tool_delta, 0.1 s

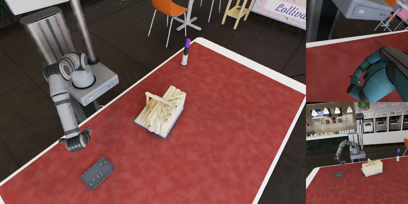R -344 881 436, -26 97 3, 24 3 97, 0, tips 15 33 90, 16 44 92, 5 36 58. Base. Camera 946, 1 79 61, 100 -1 0

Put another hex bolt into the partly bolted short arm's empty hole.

R479522448495501517500t500502499i500498499 B500500500
